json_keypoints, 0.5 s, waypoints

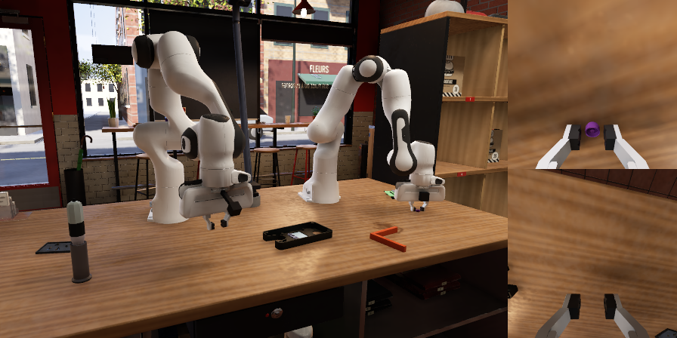R 570 -310 140, -1 -1 -100, 18 -98 1, 26. L 369 628 16, 0 0 -100, 37 93 0, 26. Camera 1410 -542 451, -91 36 -18, 37 93 0
{"right": {"points": [571.2, -309.0, 260.3, 566.3, -287.0, 140.2, 574.6, -332.6, 140.4]}, "left": {"points": [369.0, 628.6, 135.9, 377.4, 649.4, 15.8, 360.3, 607.1, 16.0]}}

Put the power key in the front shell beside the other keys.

{"right": {"points": [571.2, -309.1, 260.3, 566.3, -287.0, 140.2, 574.6, -332.7, 140.4]}, "left": {"points": [369.0, 628.6, 135.6, 376.2, 646.2, 15.5, 361.3, 610.2, 15.7]}}
